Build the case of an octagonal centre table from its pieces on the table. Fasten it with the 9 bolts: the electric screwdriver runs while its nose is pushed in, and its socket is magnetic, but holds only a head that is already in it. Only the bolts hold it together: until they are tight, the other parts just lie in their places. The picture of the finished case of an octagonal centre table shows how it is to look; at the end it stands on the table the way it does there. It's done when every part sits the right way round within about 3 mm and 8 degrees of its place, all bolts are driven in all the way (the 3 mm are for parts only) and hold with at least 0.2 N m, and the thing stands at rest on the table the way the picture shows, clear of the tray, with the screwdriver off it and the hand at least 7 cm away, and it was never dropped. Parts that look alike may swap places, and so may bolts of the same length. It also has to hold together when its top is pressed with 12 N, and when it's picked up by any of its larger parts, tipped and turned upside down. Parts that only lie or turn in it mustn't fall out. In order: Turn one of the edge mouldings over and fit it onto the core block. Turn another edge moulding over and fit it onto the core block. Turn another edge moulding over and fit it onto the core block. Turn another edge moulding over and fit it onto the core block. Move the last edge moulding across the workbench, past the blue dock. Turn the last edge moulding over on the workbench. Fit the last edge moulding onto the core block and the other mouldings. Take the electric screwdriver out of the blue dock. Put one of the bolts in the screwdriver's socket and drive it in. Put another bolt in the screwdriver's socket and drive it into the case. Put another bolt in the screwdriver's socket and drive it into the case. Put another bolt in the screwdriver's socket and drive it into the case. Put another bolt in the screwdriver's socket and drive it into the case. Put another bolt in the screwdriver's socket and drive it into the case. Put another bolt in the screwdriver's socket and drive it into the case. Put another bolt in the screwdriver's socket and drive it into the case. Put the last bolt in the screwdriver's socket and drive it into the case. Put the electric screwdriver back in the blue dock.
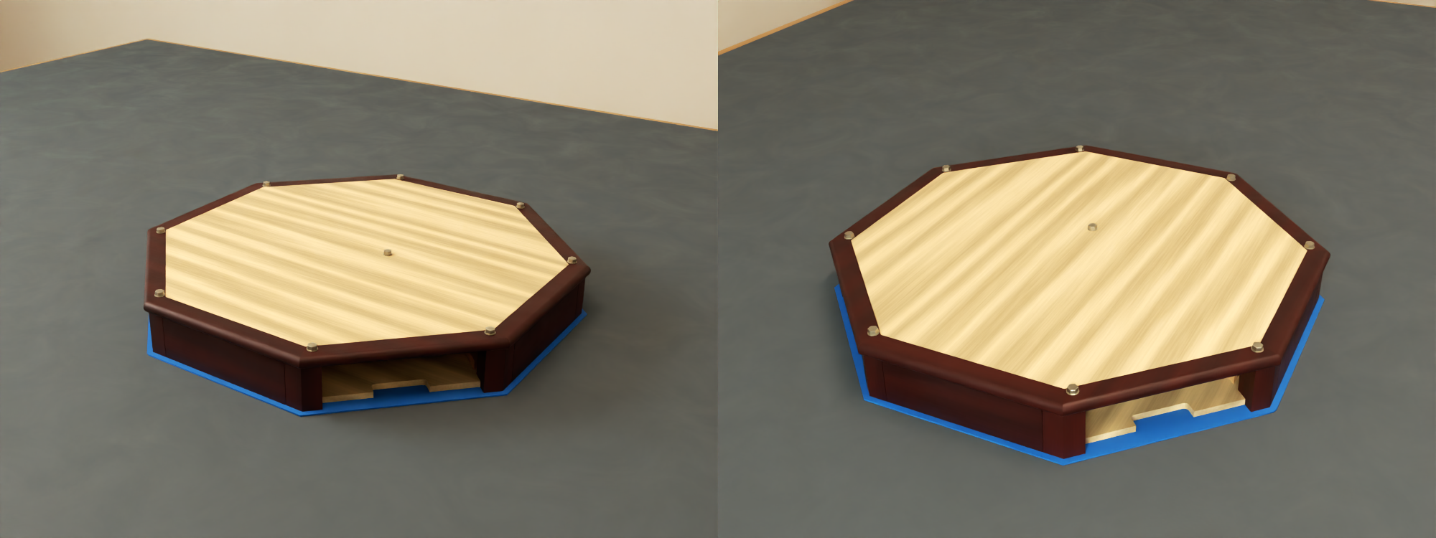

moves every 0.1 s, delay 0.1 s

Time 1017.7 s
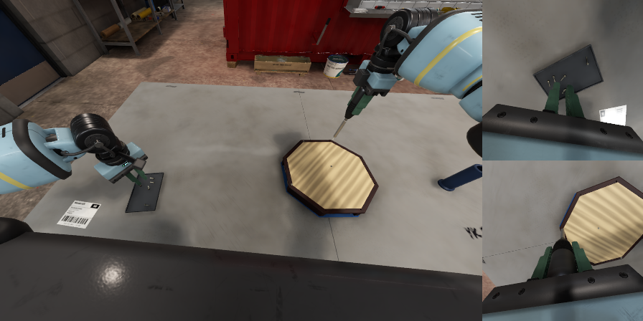C554 R596587364500600500492500400037e602539287 L418622315500600500441500419013e365559260 E505554

hold
hold
hold
hold
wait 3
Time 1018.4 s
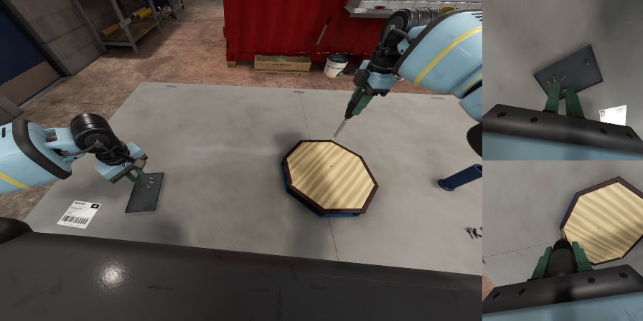C554 R596587364500600500492500400037e602539287 L418622315500600500441500419013e365559260 E505554

hold
hold
hold
hold
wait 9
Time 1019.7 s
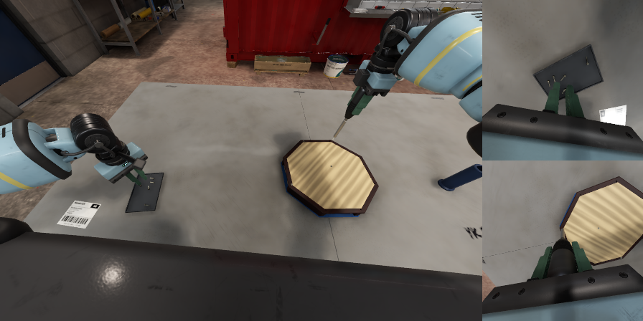C554 R596587364500600500492500400037e602539287 L418622315500600500441500419013e365559260 E505554

hold
hold
hold
hold
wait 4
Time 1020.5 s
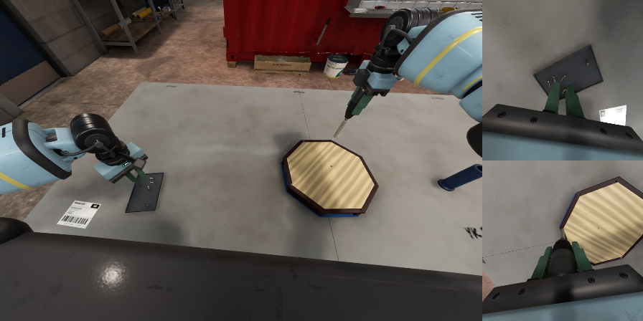C554 R596587364500600500492500400037e602539287 L418622315500600500441500419013e365559260 E505554

hold
hold
hold
hold
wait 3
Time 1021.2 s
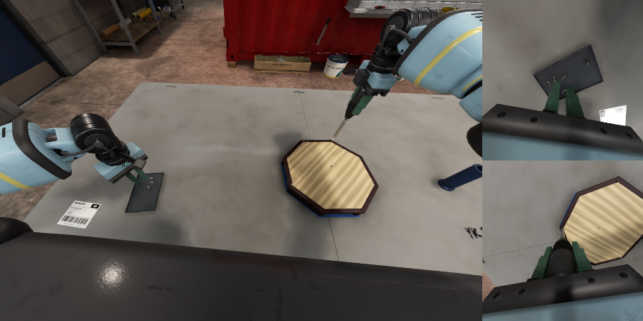C554 R596587364500600500492500400037e602539287 L418622315500600500441500419013e365559260 E505554

hold
hold
hold
hold
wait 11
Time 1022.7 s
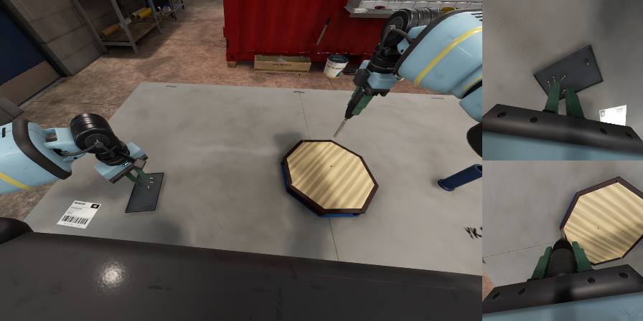C554 R596587364500600500492500400037e602539287 L418622315500600500441500419013e365559260 E505554

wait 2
R499500500 L499503500
R498501500 L498510500500499500500
R496503500 L498518501500498500503
R496504501 L497523501500497500500
